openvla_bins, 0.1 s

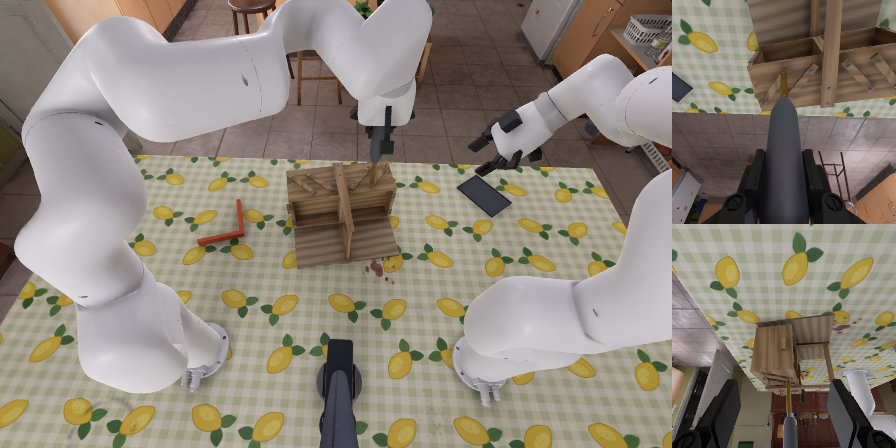R 353 -163 759, -57 44 69, -4 83 -55, 75. L 95 -211 677, 1 24 97, -100 -1 1, 31. Camera 796, 0 -55 -83

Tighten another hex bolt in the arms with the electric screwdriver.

128 128 128 128 128 128 214 128 128 128 128 128 128 3
